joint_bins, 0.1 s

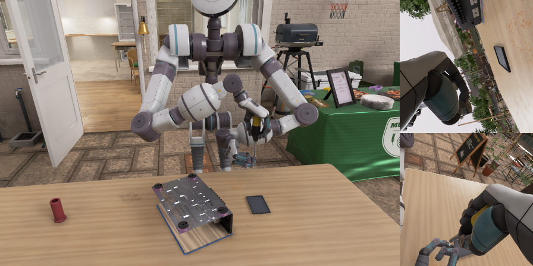R joints 53 23 -58 128 42 -88 26, 452 125 286, -2 0 -100, 57 82 -1, 24, tips 20 34 152, 34 76 154, 8 80 153. L joints 49 34 -105 118 -51 -115 26, 459 134 129, 57 81 -15, -82 55 -15, 0, tips 24 -51 133, 28 -65 135, 9 -54 87. Torso joints 560. Base. Camera 1485 -258 782, -90 11 -42, 13 99 -1

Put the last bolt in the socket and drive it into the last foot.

132 129 132 129 135 122 130 18 128 128 128 128 128 128 128 128 128 128 128 128 128 128 128 128 0 128 128 128 128 128 128 128 128 128 128 128 128 128
